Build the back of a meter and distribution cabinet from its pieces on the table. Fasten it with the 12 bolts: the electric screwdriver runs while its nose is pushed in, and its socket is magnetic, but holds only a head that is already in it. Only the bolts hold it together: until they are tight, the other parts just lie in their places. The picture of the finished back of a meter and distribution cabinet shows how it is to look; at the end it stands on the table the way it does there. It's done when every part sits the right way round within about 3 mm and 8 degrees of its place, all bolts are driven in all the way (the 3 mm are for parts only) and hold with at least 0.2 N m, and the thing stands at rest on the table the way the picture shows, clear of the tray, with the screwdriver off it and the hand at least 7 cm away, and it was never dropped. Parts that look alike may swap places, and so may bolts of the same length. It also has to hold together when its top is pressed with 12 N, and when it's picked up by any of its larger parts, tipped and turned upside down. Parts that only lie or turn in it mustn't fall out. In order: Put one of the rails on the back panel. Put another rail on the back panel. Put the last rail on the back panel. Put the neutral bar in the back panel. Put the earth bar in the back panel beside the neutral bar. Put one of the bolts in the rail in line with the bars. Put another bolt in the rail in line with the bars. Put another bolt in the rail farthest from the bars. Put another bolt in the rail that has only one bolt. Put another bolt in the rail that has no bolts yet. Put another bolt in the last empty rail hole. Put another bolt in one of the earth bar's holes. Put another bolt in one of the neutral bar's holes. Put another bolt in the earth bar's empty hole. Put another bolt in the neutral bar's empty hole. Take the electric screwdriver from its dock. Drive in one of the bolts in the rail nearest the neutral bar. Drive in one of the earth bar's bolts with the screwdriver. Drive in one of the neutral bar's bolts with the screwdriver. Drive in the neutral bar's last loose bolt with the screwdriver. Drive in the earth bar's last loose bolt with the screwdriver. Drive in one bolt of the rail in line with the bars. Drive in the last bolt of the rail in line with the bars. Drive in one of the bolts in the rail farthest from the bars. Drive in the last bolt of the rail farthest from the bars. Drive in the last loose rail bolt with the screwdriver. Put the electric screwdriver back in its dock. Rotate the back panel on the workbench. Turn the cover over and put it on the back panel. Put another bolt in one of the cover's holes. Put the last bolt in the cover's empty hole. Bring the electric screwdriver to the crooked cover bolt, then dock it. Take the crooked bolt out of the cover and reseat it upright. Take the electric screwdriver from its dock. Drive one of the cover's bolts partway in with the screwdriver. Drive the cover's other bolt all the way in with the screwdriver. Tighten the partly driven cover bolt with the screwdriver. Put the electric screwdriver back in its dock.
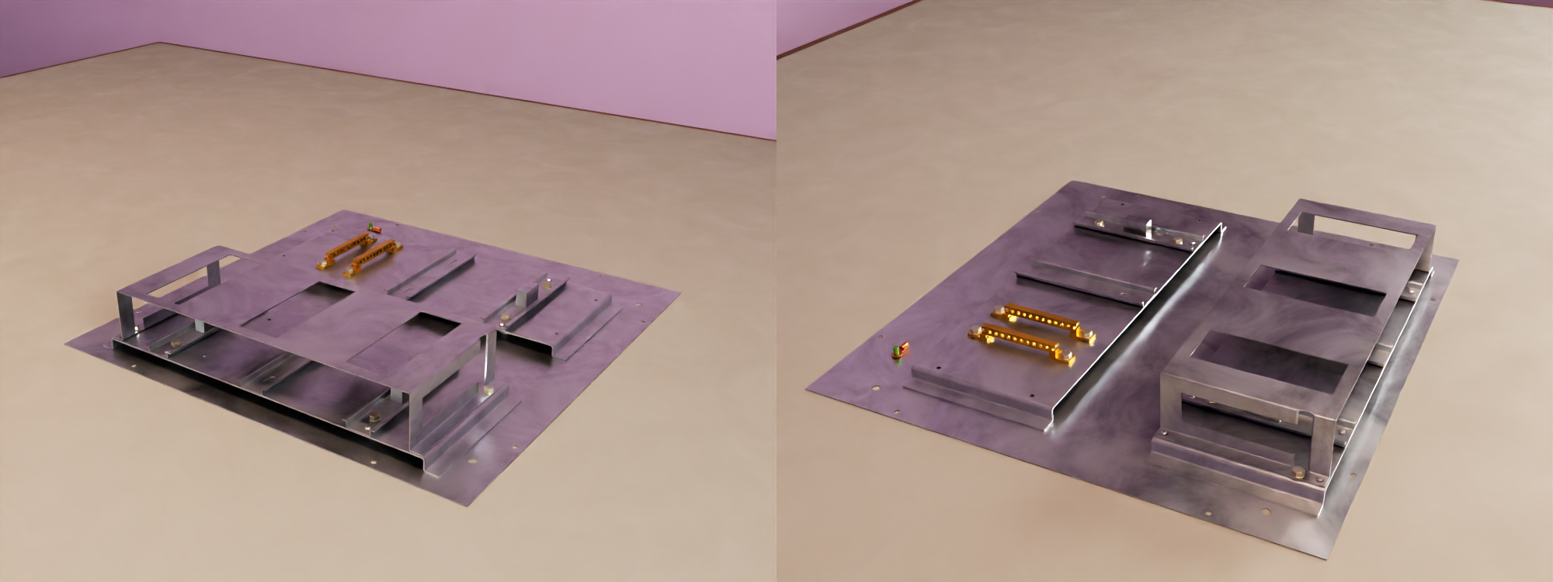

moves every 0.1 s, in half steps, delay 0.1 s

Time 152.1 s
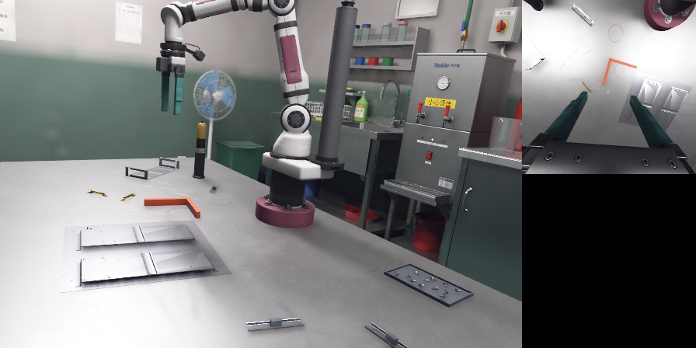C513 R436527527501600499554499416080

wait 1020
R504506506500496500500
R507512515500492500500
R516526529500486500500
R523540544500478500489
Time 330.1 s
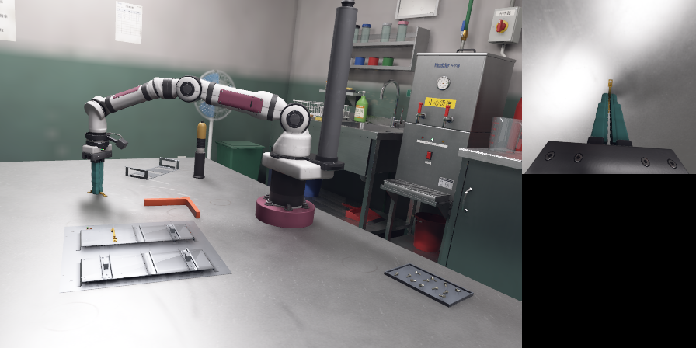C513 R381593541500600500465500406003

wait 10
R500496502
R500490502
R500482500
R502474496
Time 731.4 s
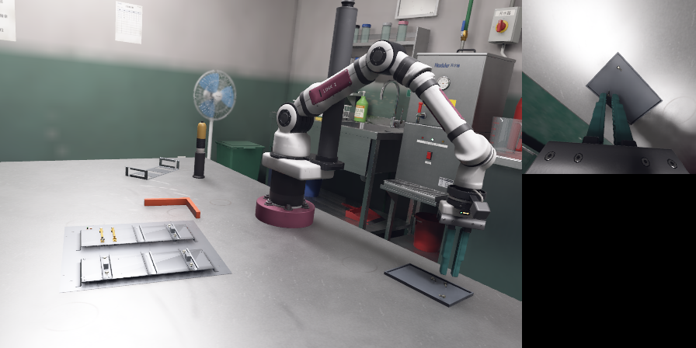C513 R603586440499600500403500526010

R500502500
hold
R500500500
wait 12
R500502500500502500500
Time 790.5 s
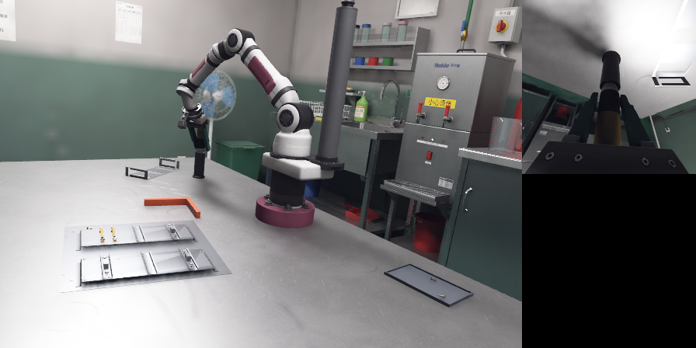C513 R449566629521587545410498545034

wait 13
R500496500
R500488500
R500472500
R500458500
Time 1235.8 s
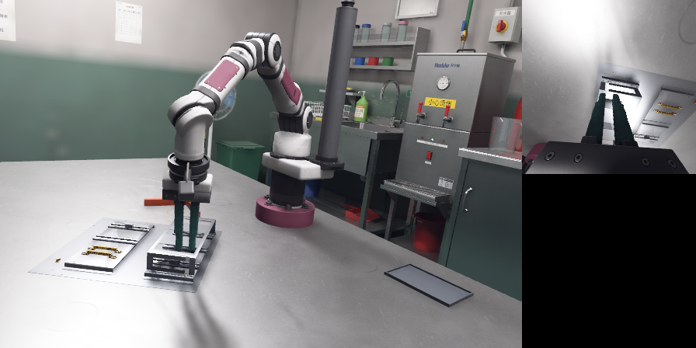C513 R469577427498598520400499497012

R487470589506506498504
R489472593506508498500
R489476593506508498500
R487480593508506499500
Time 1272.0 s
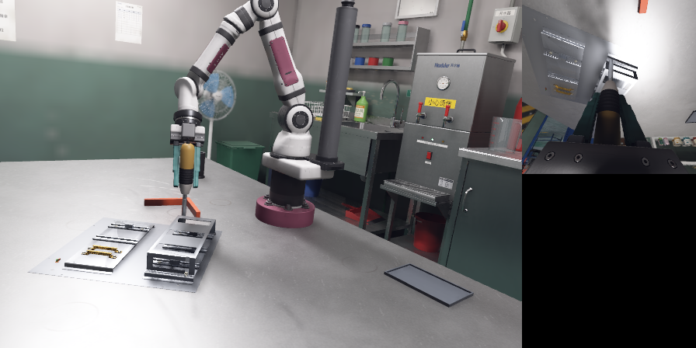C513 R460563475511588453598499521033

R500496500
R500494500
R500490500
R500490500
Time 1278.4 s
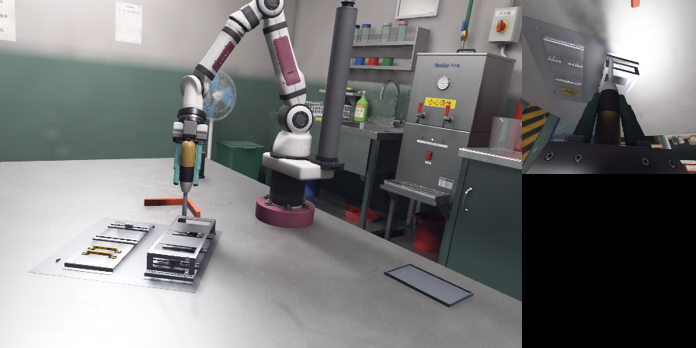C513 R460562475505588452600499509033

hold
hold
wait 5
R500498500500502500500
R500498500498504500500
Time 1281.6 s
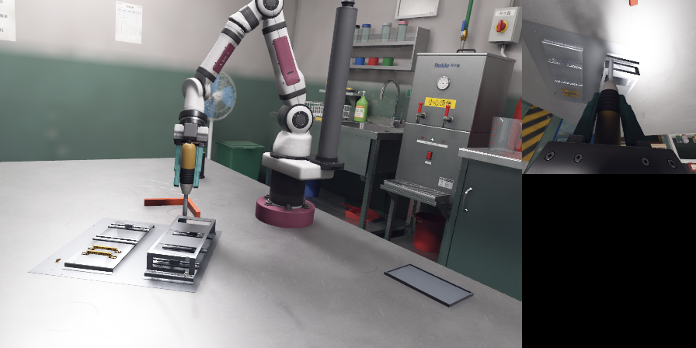C513 R460563475504587451600499507033

hold
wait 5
R500500500
hold
R500500500
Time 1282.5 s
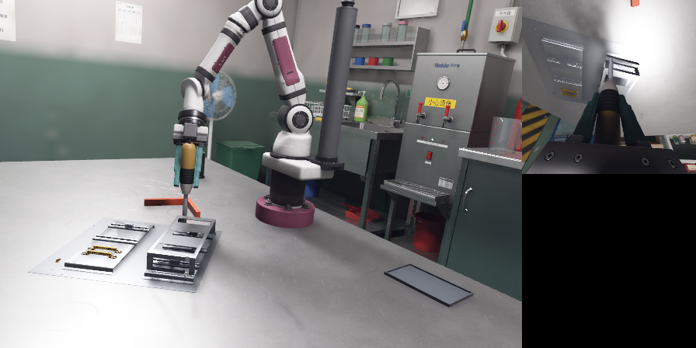C513 R460563475505587451600499509033

R500502500
hold
R500502502
hold
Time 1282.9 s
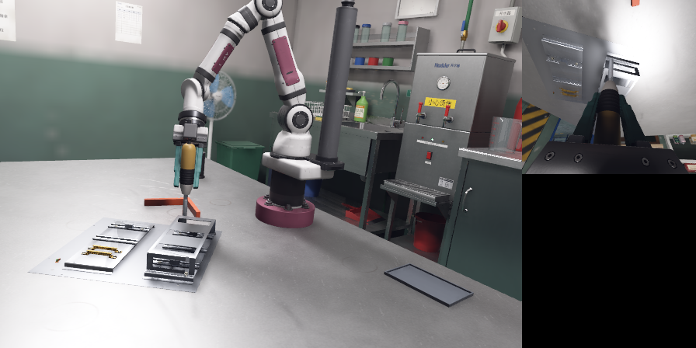C513 R460563475505587451600499509033

hold
hold
hold
hold
hold
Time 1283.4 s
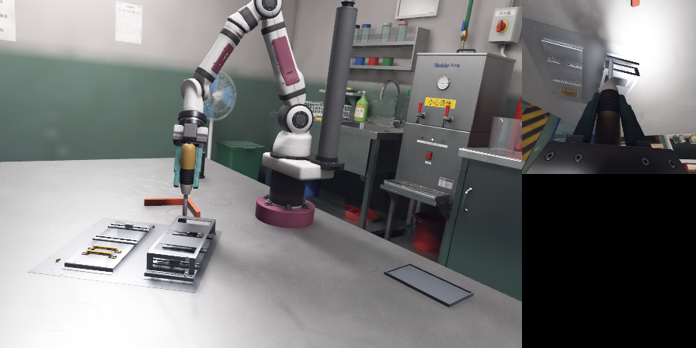C513 R460563475505587451600499509033

hold
hold
R500502502
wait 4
R500502502
hold
hold
R500504502
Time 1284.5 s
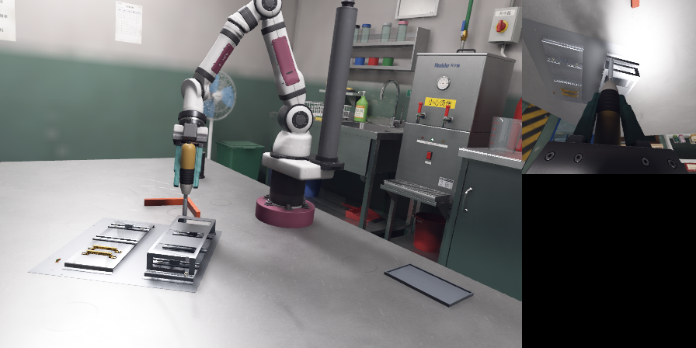C513 R460563475505587451600499509033

hold
R498502502
hold
hold
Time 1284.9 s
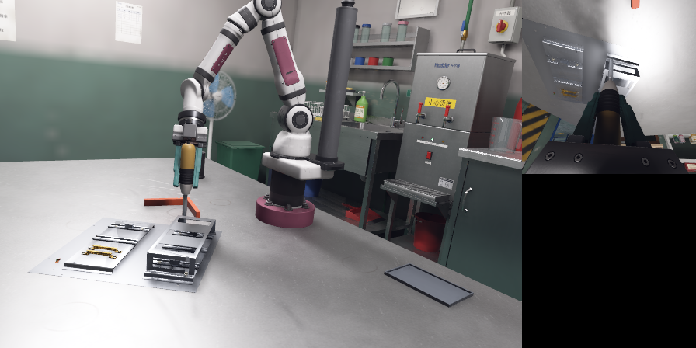C513 R460563475505587451600499509033

hold
hold
hold
R500502502
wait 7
R500500500
hold
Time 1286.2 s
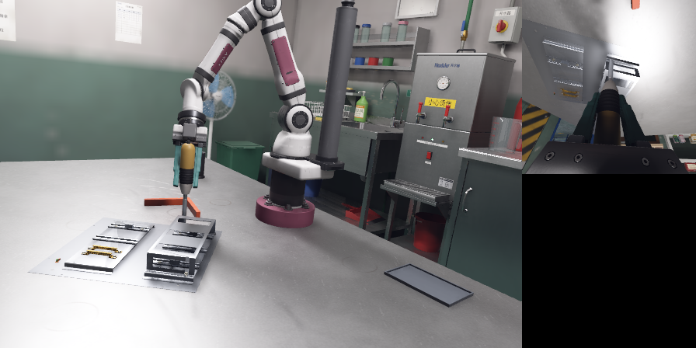C513 R459563476505587451600499509033

R500498500
R500496502
R500492500
R500490500
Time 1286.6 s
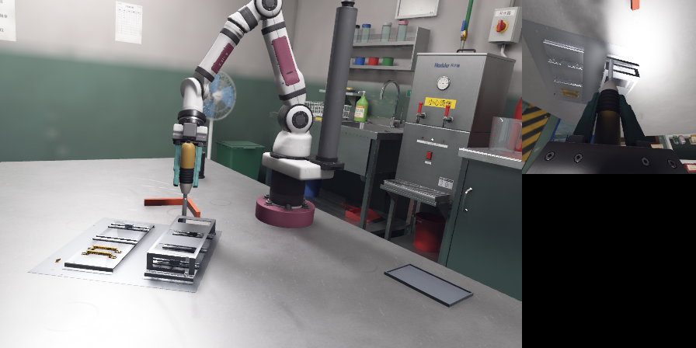C513 R460563476505587451600499509033

R500492500
hold
hold
hold
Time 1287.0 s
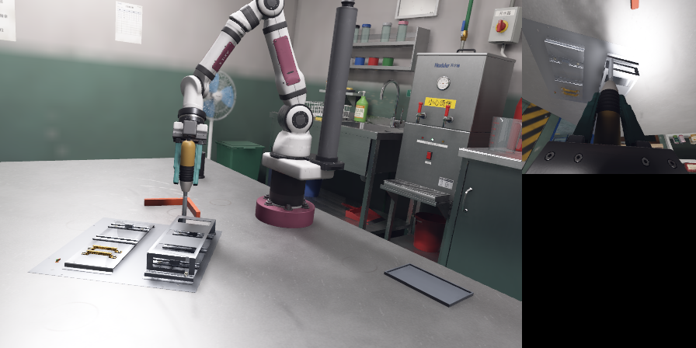C513 R459562476505587451600499509033

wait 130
R500498500
R500496500
R500494500
R500490500
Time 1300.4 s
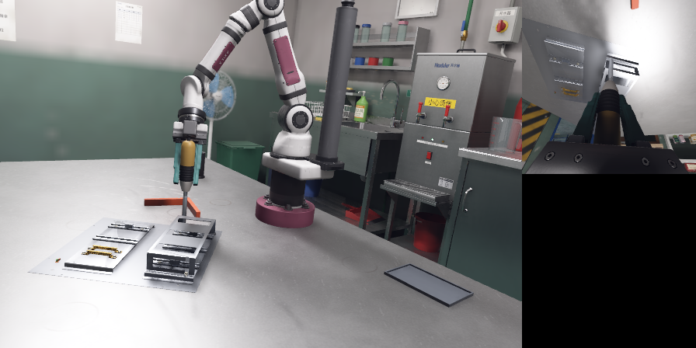C513 R460562476505587451600499509033

R500488498
R500488498
R500490498
hold
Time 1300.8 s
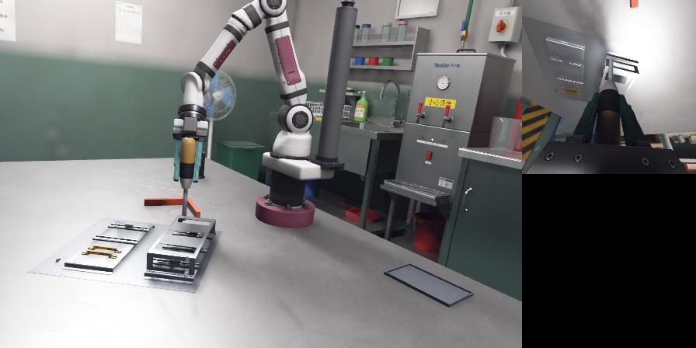C513 R460560475505587451600499509033

R500496500
hold
hold
hold
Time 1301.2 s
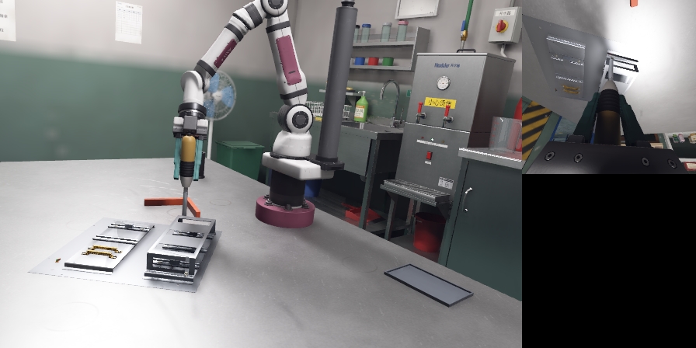C513 R460559475505587451600499509033

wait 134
R500502500
R500504500
R502506498
R502508498
R500510498
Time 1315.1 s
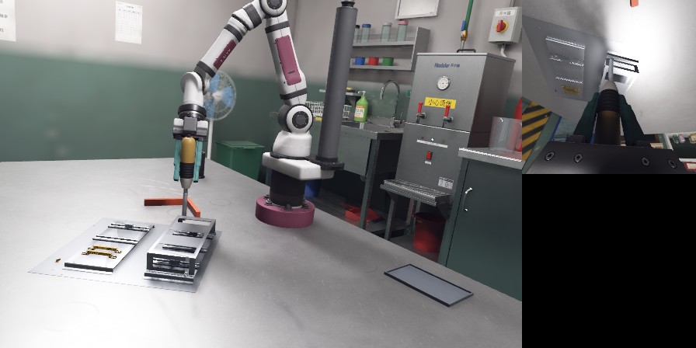C513 R460560475505587451600499509033

R500508498
R500504500
hold
hold
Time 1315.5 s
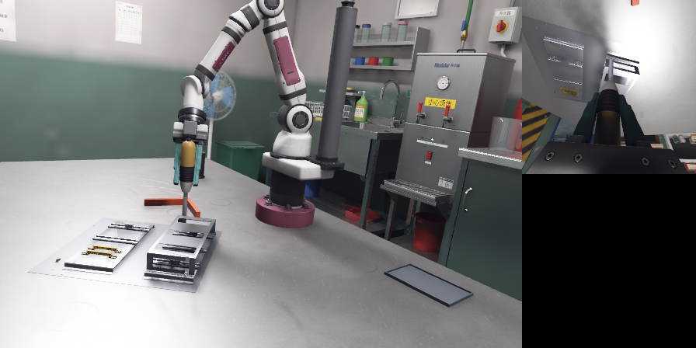C513 R460562475505587451600499509033

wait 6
R500500500500502502500
R500500500500504502500
R500500502498506500500
R500500502498506500500
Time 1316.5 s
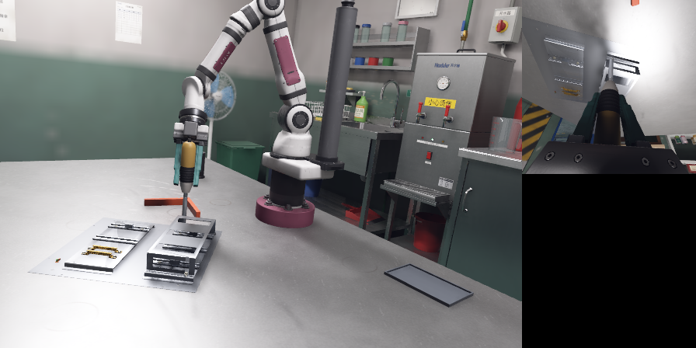C513 R460562475504587451600500508033

R500500502500506500500
hold
hold
hold
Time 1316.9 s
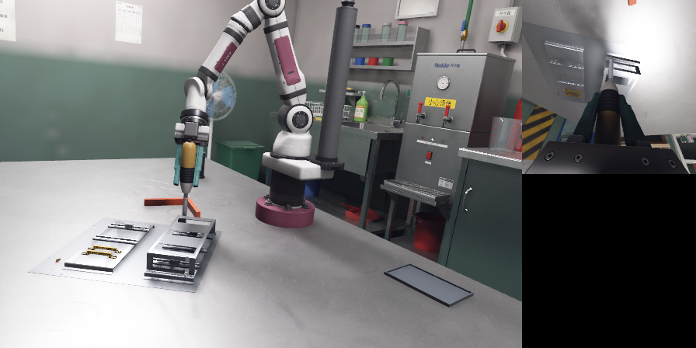C513 R460562475502587451600500504033

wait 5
R500502500
R500502498502500500500
R500502498
R500500500
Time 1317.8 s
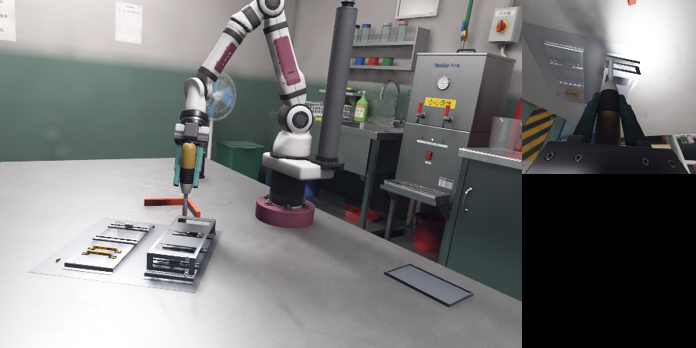C513 R460563475502587451600500504033

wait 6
R500500500
hold
R500500500
R500502500
hold
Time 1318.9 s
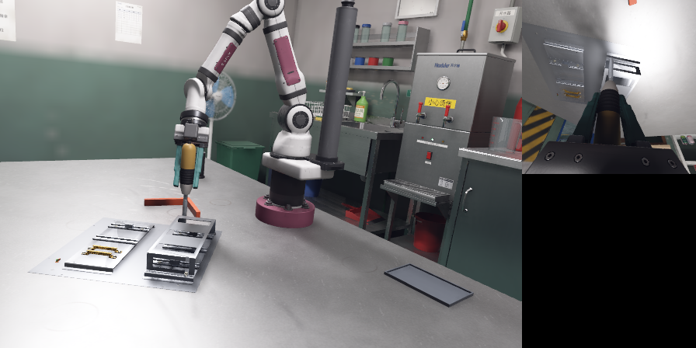C513 R460563475502587451600500504033

R500502502
hold
hold
R500504500
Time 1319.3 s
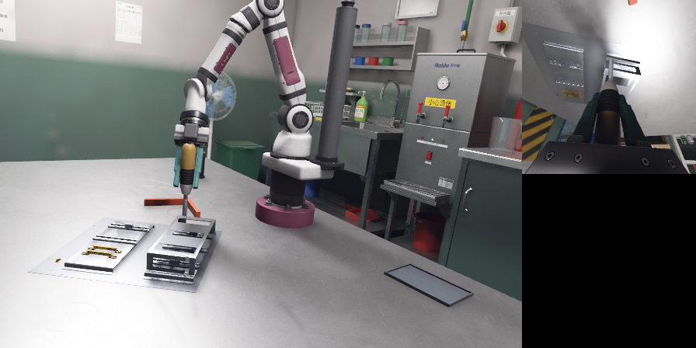C513 R460563475502587451600500504033

hold
hold
R500502502
hold
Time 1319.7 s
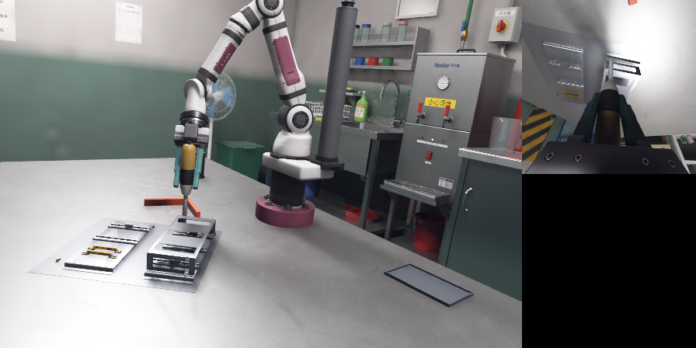C513 R460563475502587451600500504033

hold
hold
R498502502
hold
hold
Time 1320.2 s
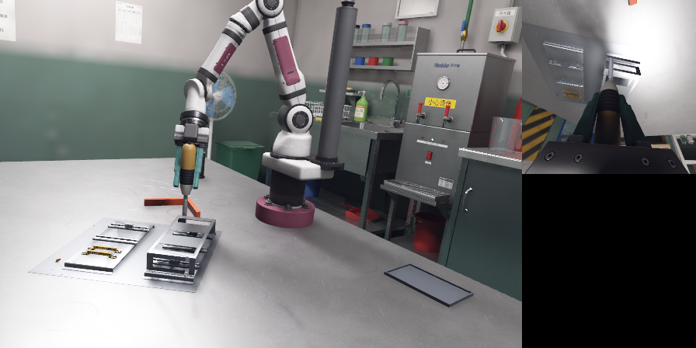C513 R459563475502587451600500504033

hold
hold
R500502502
hold
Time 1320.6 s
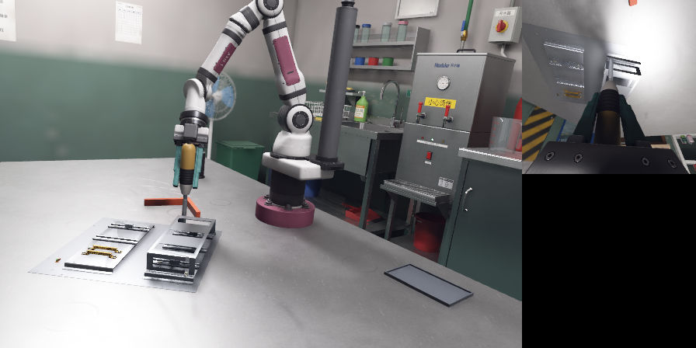C513 R459563475502587451600500504033

hold
hold
R498502502
hold
hold
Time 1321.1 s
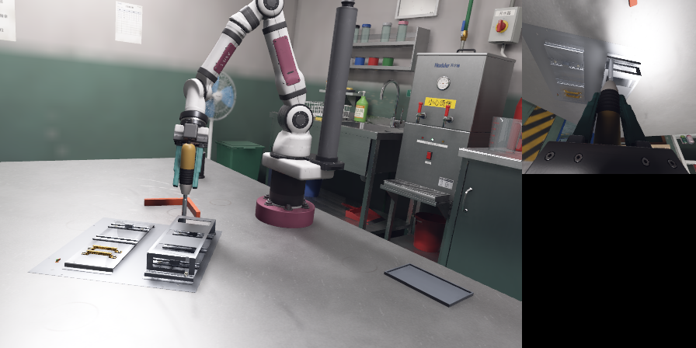C513 R459563475502587451600500504033

hold
R500502502
hold
hold
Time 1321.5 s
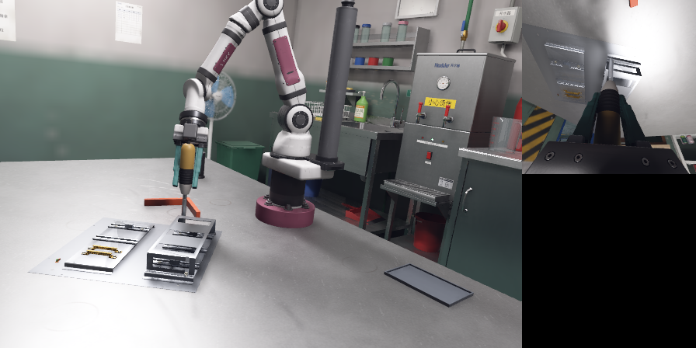C513 R459563475502587451600500504033

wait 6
R500500500
hold
R500498500
hold
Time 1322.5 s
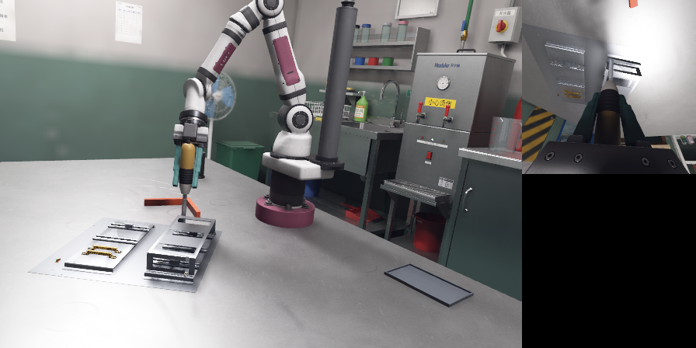C513 R459563475502587451600500504033

R500494500
R500490500
R498490500
hold
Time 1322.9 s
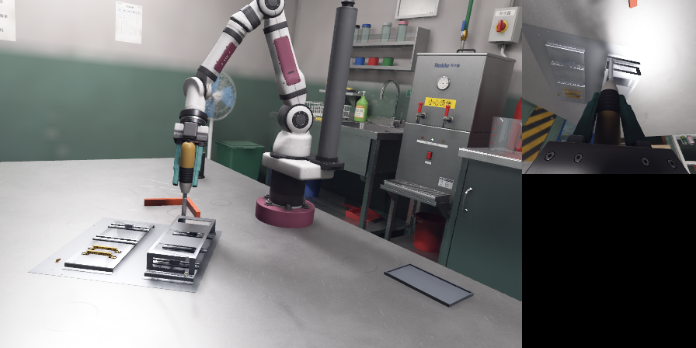C513 R459562475502587451600500504033

hold
hold
hold
hold
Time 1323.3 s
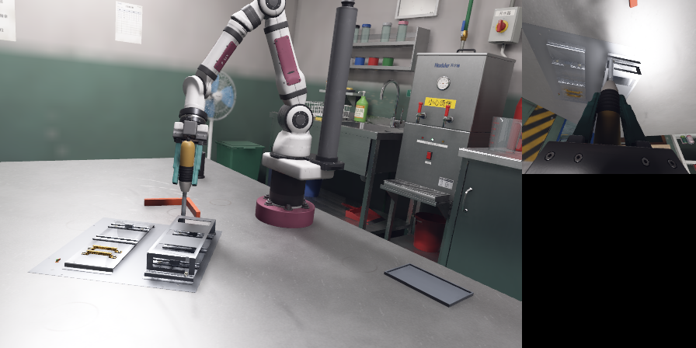C513 R459562475502587451600500504033

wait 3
R502496500
R502492500
R502490498
R504490498
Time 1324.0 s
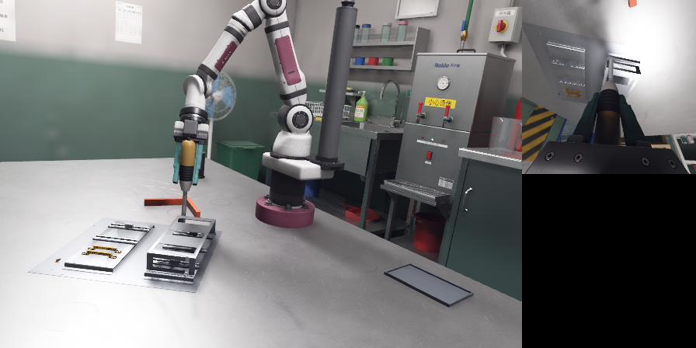C513 R459561475502587451600500504033

R504490498
R502492498
hold
hold
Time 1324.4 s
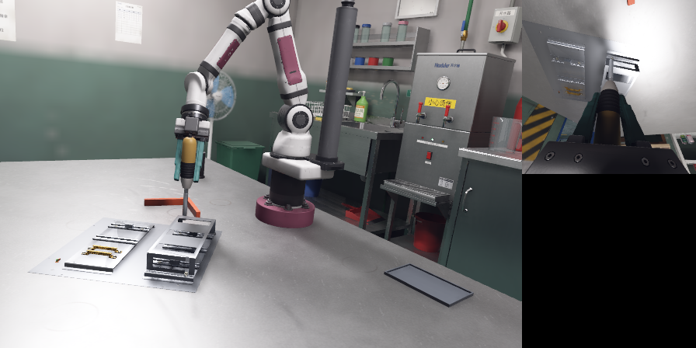C513 R460559475502587451600500504033

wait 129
R500500500
R500502500
R500506500
R500508498502500500500
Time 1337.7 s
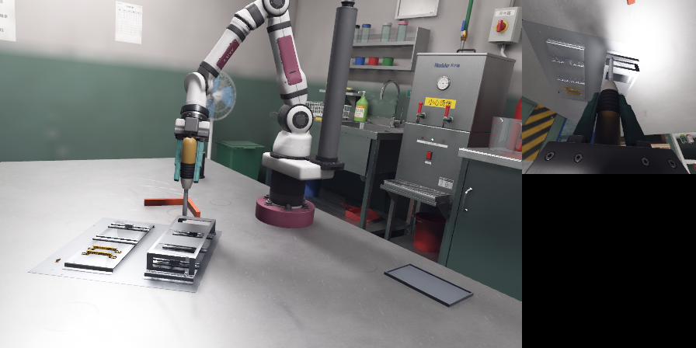C513 R460560475502587451600500504033

R500508498
R500506500
hold
hold
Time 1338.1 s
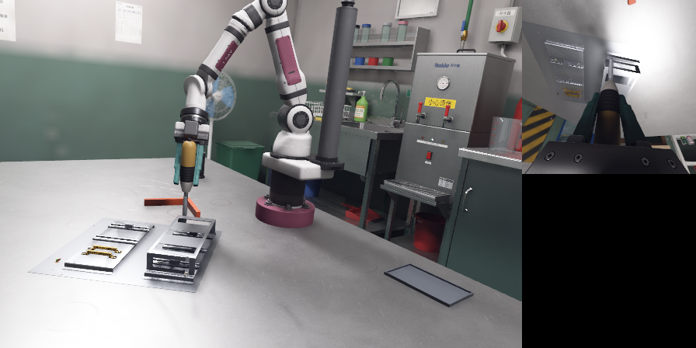C513 R460562474502588452600500504033

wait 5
R500500500500498500500
R502500500502494500500
R502498500502492500500
R500500498502490498500
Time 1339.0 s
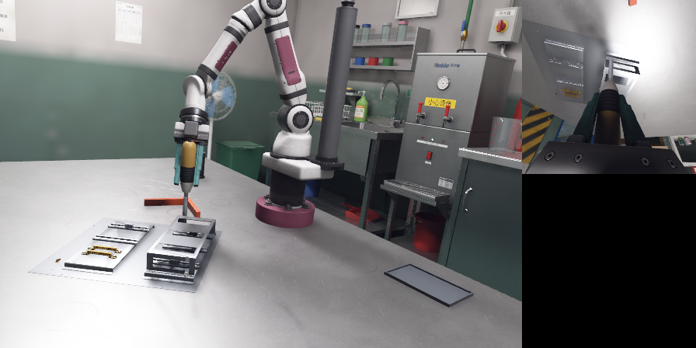C513 R460562474503588453600500507033

R500500498502490498500
R500500500
R500500500500498500500
hold
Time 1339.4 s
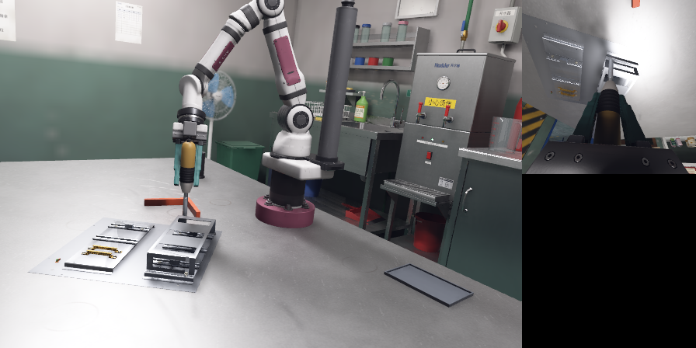C513 R460562474507589454599499512033

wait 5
R500500502
R500502502498504500500
R498502502498506500500
hold
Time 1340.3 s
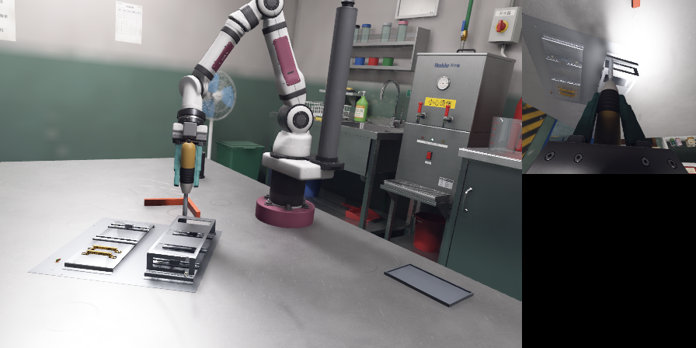C513 R460563474506588453599499511033

hold
hold
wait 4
R502498498500492500500
R502498498502484498500
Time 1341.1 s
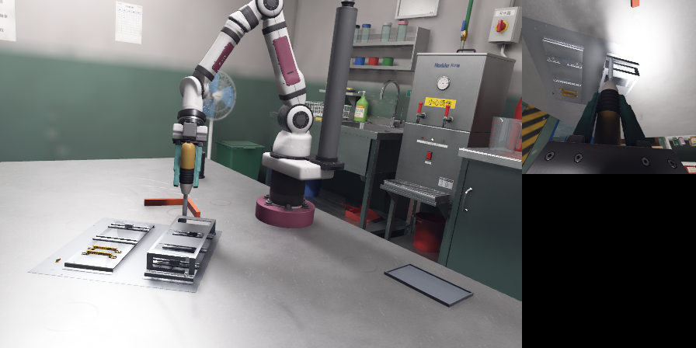C513 R460563474506588453599499510033

R500498500502488498500
hold
hold
hold
hold
